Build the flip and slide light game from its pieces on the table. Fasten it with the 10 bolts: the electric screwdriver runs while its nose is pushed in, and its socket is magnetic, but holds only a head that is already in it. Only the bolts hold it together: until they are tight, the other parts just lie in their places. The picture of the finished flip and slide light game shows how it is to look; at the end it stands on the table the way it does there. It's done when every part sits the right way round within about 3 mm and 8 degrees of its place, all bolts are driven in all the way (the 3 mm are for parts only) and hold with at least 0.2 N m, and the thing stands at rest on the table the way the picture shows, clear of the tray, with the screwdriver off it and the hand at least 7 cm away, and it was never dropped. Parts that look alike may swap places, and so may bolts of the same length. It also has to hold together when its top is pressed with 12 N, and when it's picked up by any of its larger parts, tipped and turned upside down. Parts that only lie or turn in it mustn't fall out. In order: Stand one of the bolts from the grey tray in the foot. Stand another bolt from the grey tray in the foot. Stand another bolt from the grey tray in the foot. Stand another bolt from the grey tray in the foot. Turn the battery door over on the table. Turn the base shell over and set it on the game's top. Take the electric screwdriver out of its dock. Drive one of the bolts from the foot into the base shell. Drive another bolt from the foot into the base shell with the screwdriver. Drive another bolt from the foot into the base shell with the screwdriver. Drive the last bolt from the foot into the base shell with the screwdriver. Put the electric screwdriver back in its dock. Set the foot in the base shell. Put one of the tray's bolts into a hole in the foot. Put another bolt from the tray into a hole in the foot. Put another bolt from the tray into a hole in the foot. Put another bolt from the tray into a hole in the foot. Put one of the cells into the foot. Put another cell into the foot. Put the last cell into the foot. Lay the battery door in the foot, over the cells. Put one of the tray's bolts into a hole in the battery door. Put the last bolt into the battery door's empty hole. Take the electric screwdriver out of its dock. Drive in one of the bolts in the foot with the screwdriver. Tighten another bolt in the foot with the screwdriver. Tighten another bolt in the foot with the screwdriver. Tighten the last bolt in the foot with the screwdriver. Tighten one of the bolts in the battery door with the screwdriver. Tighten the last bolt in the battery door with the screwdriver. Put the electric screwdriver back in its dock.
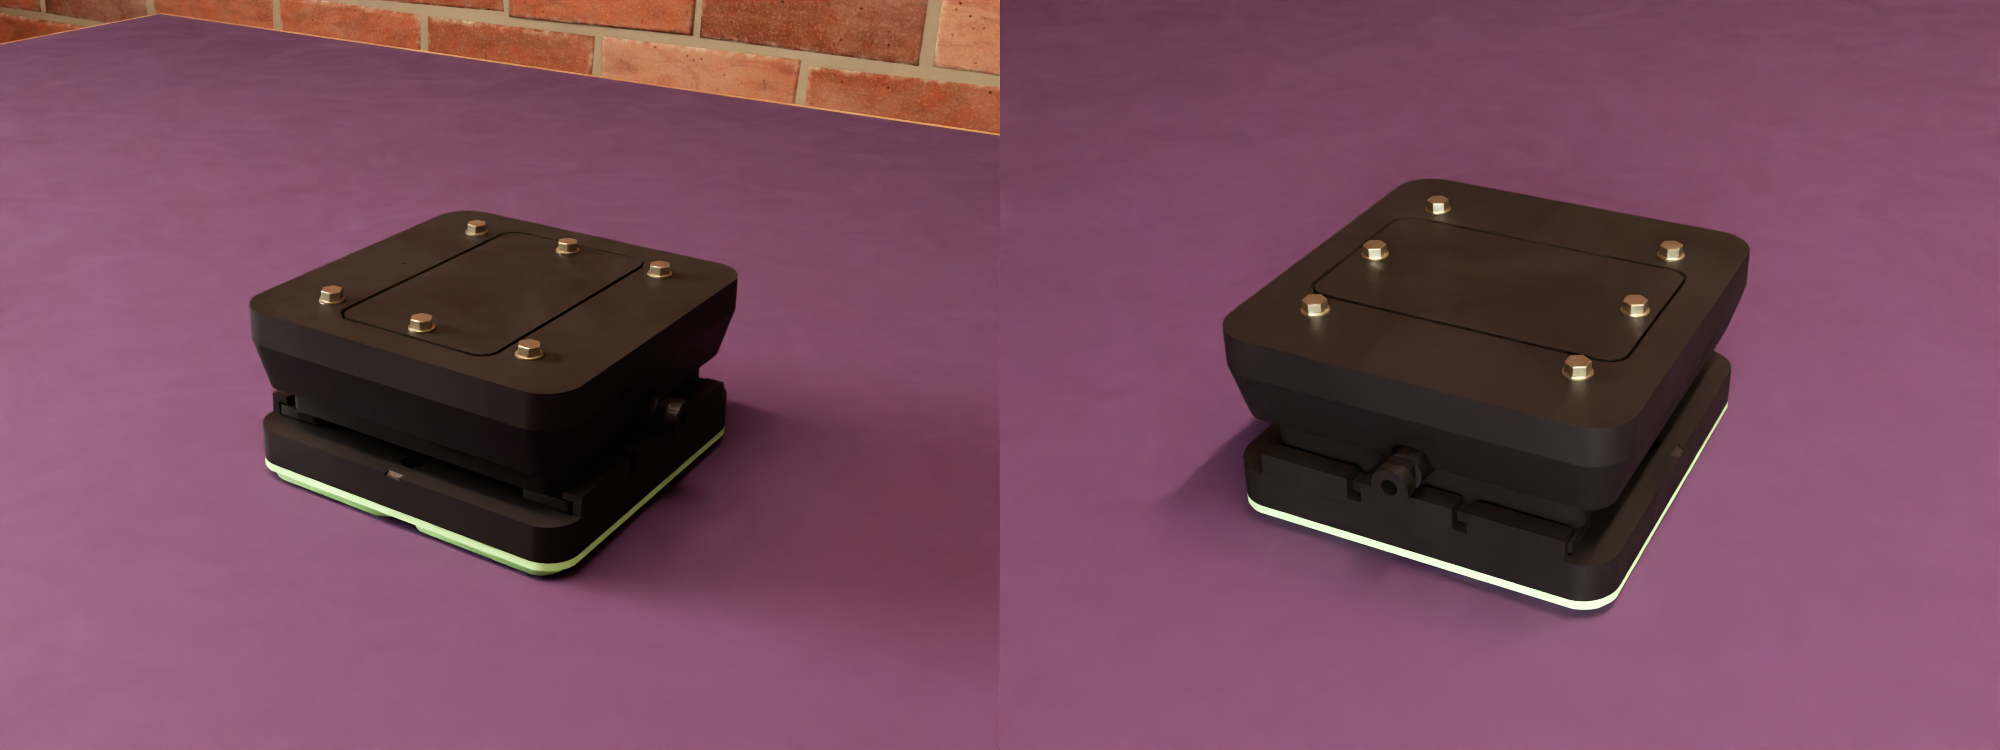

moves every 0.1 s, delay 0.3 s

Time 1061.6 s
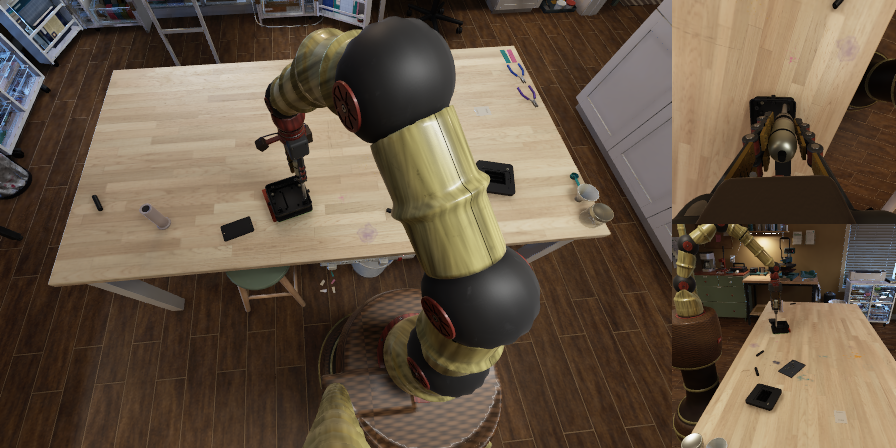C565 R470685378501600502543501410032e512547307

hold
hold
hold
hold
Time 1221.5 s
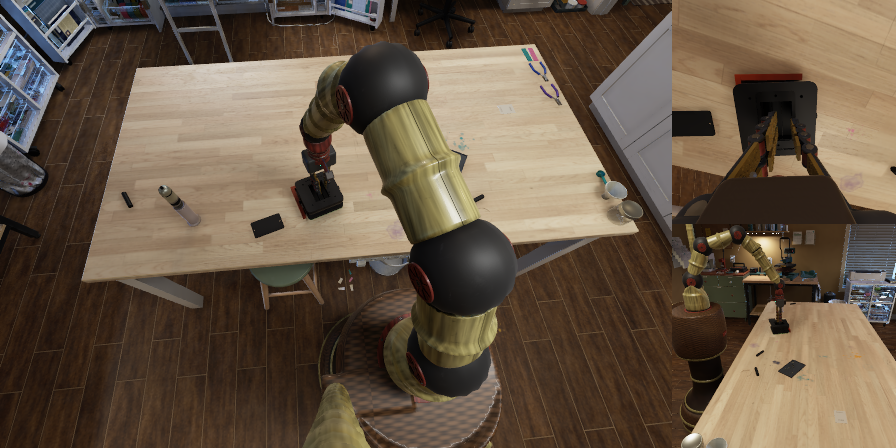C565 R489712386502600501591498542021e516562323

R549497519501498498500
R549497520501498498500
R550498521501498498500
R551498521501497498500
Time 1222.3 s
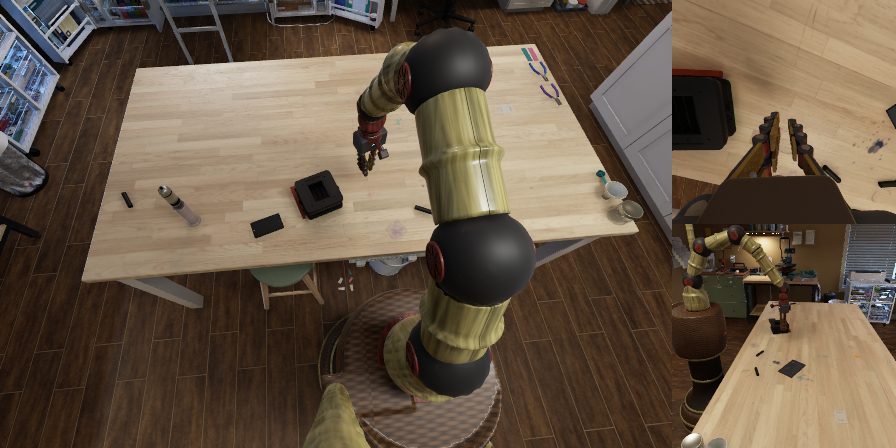C565 R526711402504600502588496547013e533564330

R551500520502498498500
R551499519502498498500
R551499519501498498500
R551498520501498498500
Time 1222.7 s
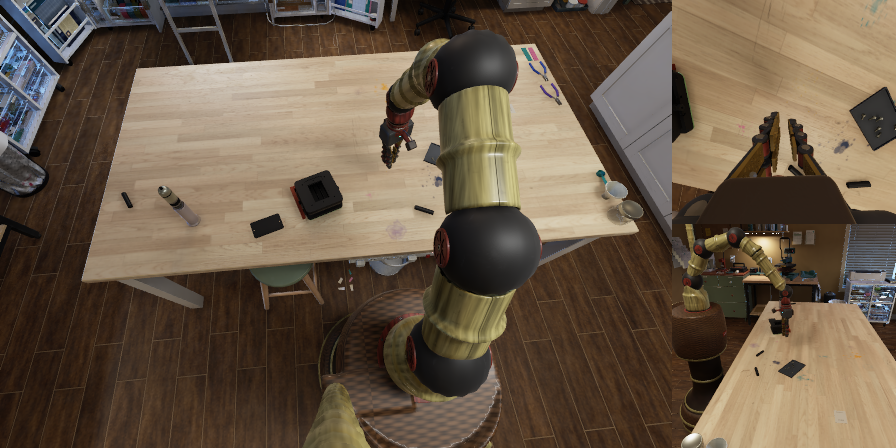C565 R547712410506600502587494549013e543567335

R549497521501498498500
R549497520501498498500
R549498521502498498500
R550501519502498498500
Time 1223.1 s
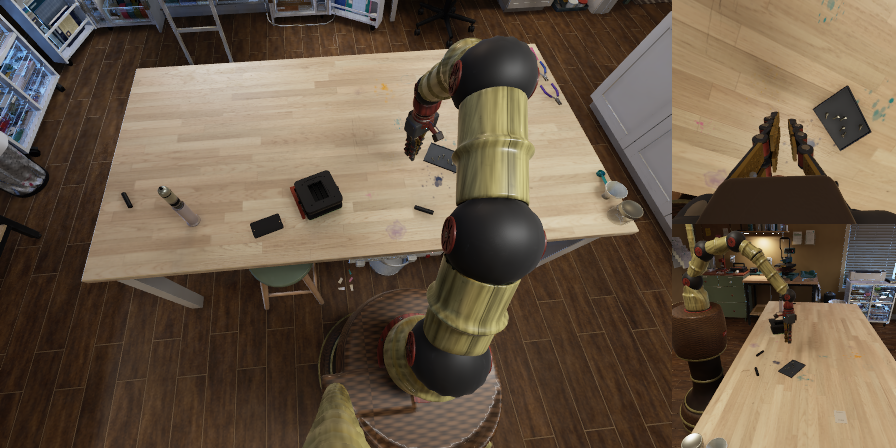C565 R568712419507600504585492552013e554572338

R550503518501498498500
R549505517501498498500
R547510518502498499500
R542516516502498499500
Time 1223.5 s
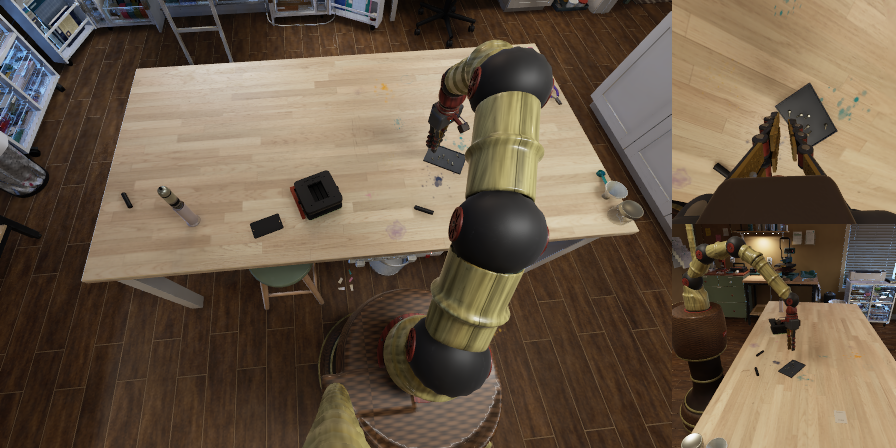C565 R588712427509599505583490554013e564579342

R532524511501498498500
R520524506
R507516502
R500505500
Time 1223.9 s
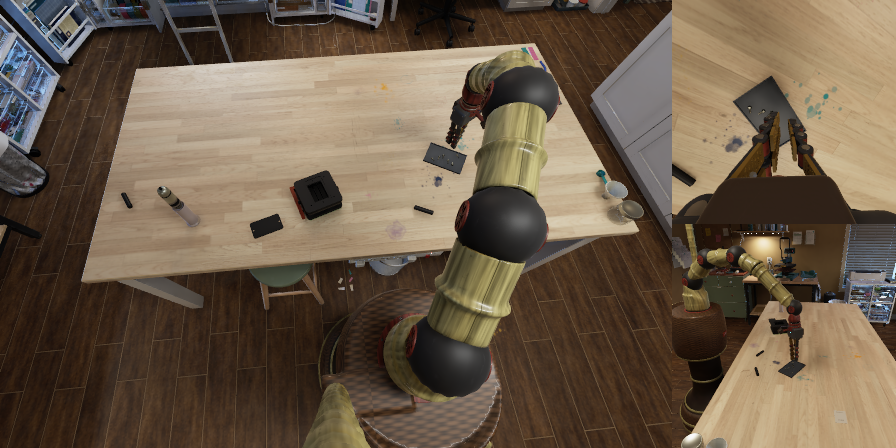C565 R607717434509599506582489557013e574590346

R498501499
R498501498
R499502499
hold
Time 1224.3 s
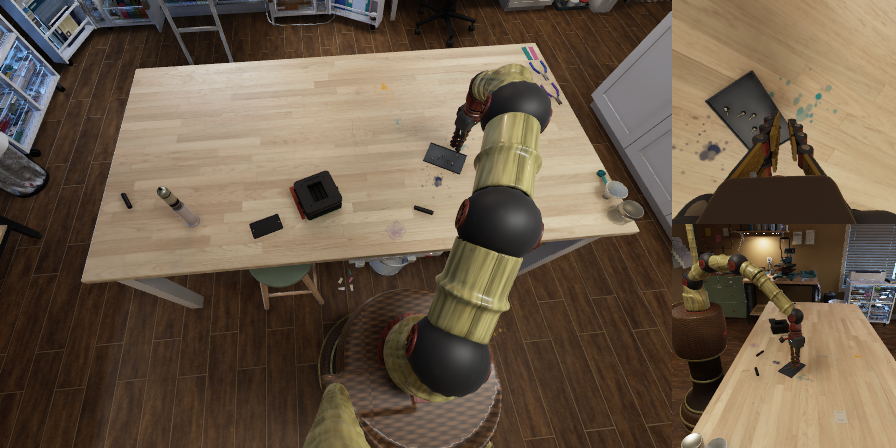C565 R613724436510599506581488557013e576598348

hold
hold
hold
hold
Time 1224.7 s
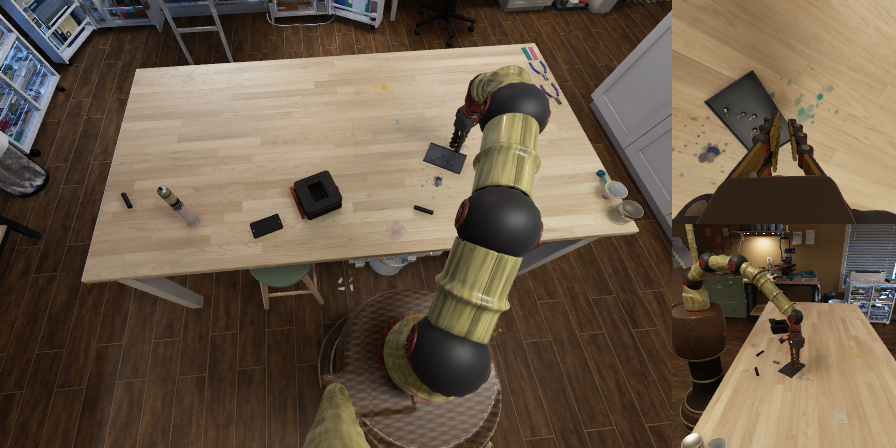C565 R613726436511599507581487557013e576599348

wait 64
R499498498
R501501493
R503503486
R505505482500499500500
R505503484
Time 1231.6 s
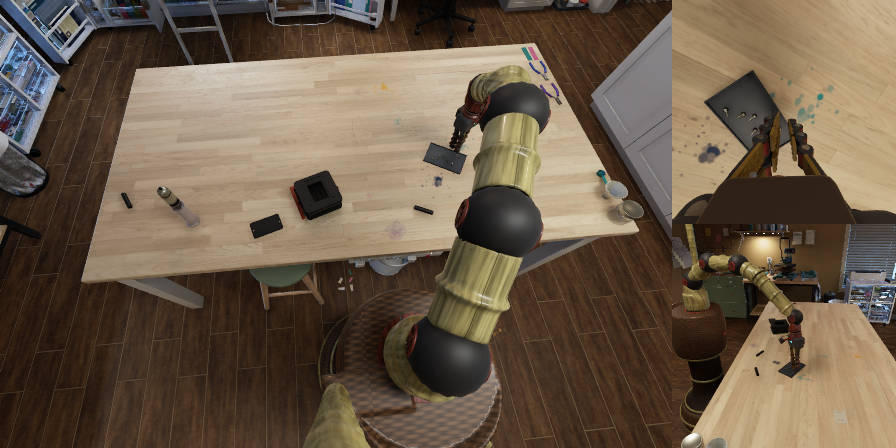C565 R613726436511599507581487557013e576599348

R502502490
R500499496
hold
hold
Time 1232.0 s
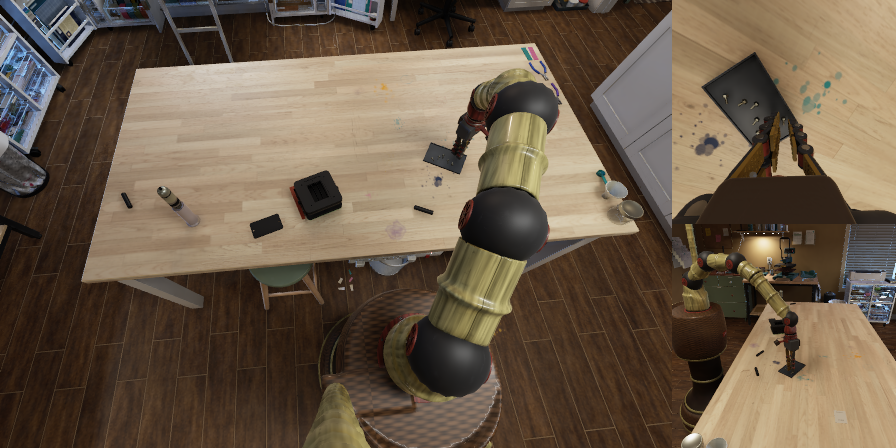C565 R615728430511599507580487558013e578596346

hold
hold
hold
hold
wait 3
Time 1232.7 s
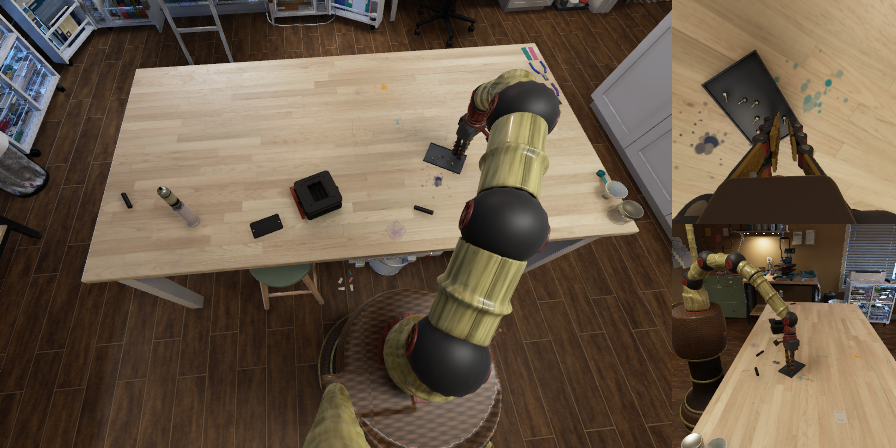C565 R615728430511599507580487558013e578596346

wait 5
R500500498
R500501498
R500503498
R499502499
R499503499
R500502500
R500502500
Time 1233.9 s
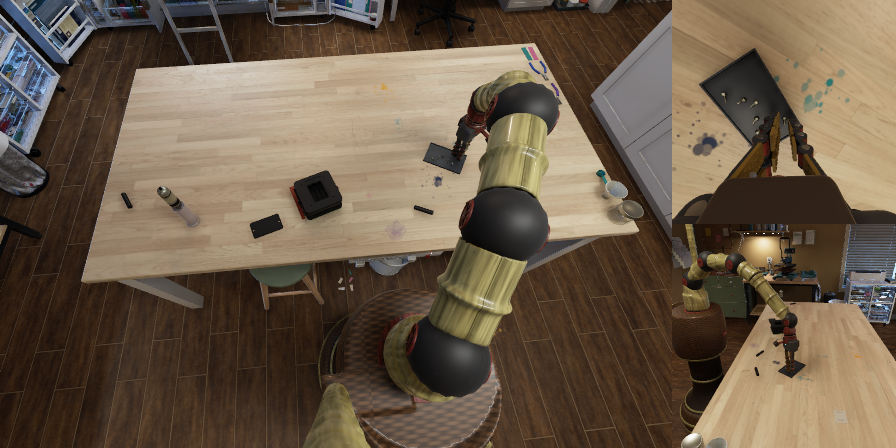C565 R615730430511599507580487558013e578597346

hold
R499500499
hold
R499500499
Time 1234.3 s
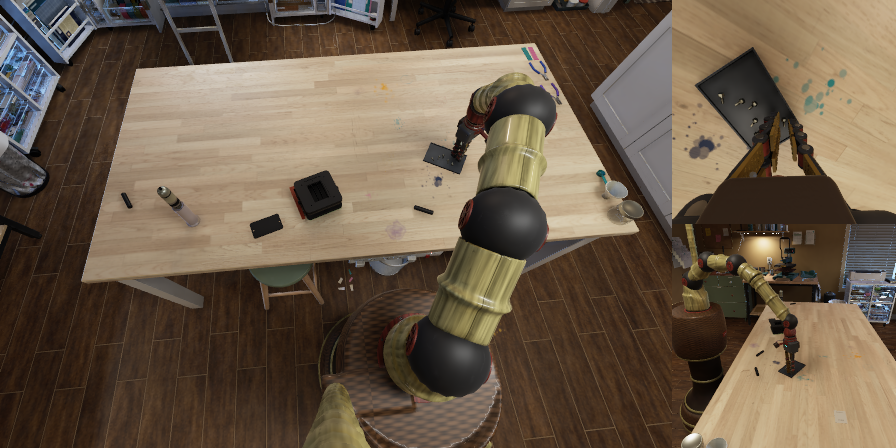C565 R615732430511599507580487558013e578599347

R499500500
R499498499
hold
hold
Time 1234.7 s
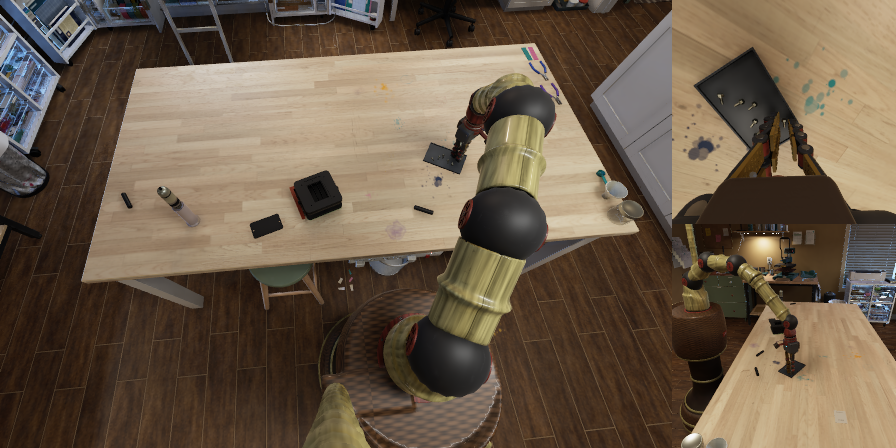C565 R615732430511599507580487558013e579599347

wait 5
R499498499500500500494
hold
hold
hold
hold
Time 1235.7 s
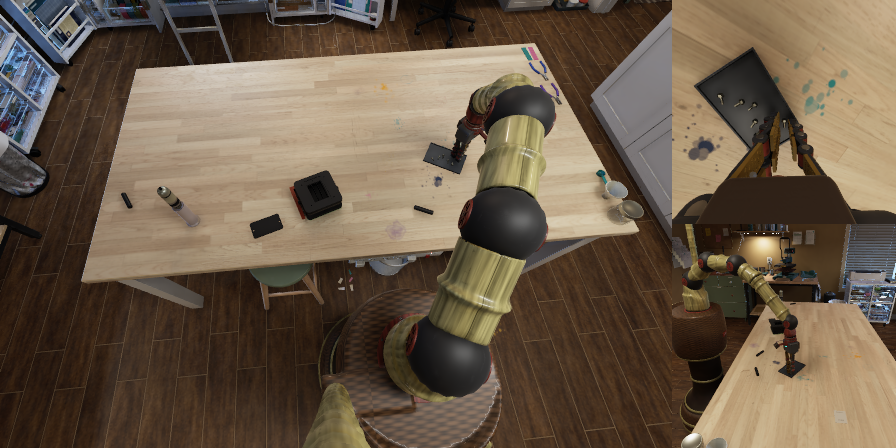C565 R615732430511599507580488558013e578599347

hold
hold
R499498498501500500497
hold
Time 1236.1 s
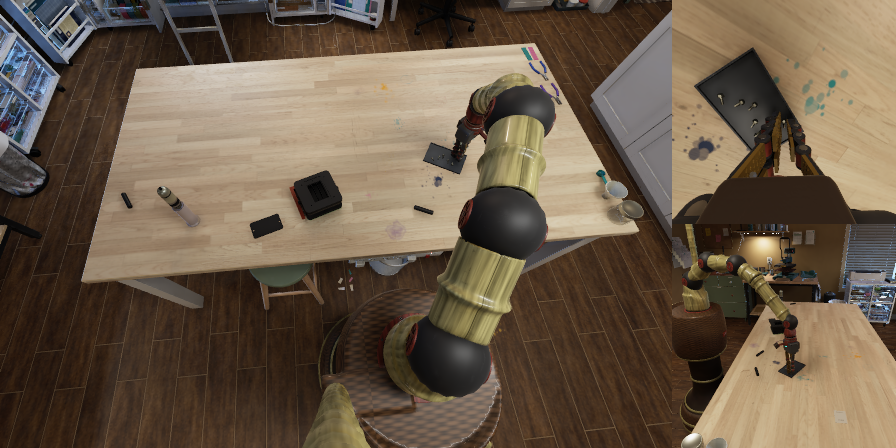C565 R615732430511599507580488558009e578599347

R499498499500500500500
hold
hold
hold
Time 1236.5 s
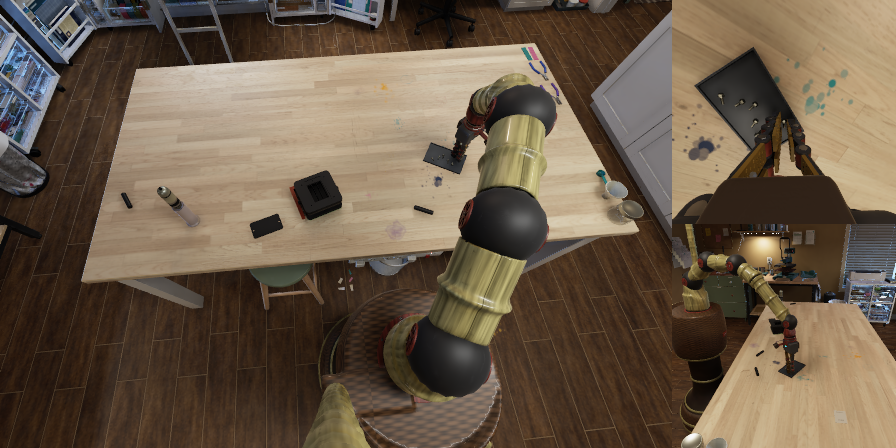C565 R615732430510599507580487558008e578599347

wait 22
R499496498
R499490498
R497481498
R493470498500502500500
R485462497500505500500
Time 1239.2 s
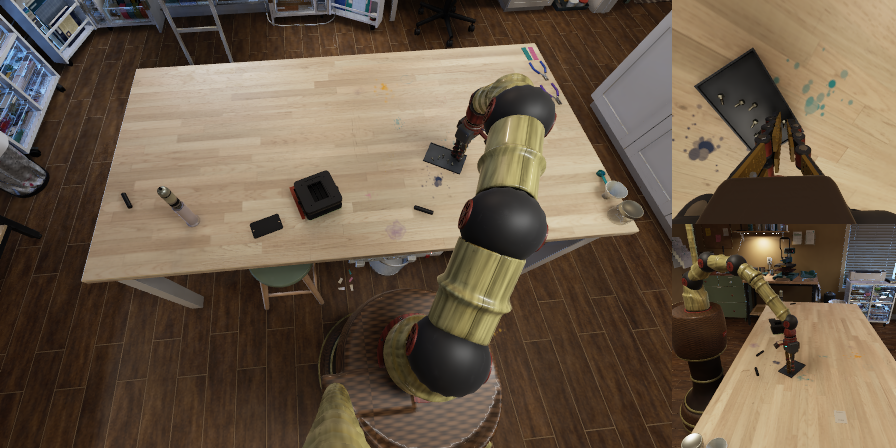C565 R615732430510599507580488558008e578598346

R472460494500509500500
R460465489499513501500
R453473486499516501500
R450481486499518502500
